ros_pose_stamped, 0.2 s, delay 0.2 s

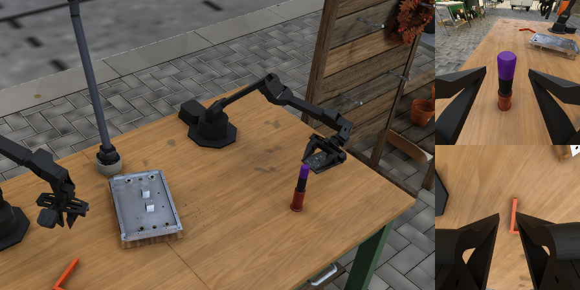R 323 -329 921, -1 0 -100, 80 61 -1, 23. L 582 482 952, 6 -94 -34, -100 -7 -1, 60. Camera 1455 -764 2194, -58 52 -63, 63 77 7
right_pose: {position: {x: 0.3232, y: -0.3293, z: 0.9208}, orientation: {x: -0.444, y: -0.896, z: 0.003, w: 0.002}}
right_gripper: {position: 0.0227}
left_pose: {position: {x: 0.5822, y: 0.4819, z: 0.9520}, orientation: {x: 0.597, y: -0.561, z: 0.420, w: 0.390}}
left_gripper: {position: 0.0595}

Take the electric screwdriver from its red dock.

right_pose: {position: {x: 0.3233, y: -0.3292, z: 0.9208}, orientation: {x: -0.444, y: -0.896, z: 0.003, w: 0.003}}
left_pose: {position: {x: 0.5850, y: 0.4517, z: 0.9406}, orientation: {x: 0.595, y: -0.563, z: 0.419, w: 0.391}}
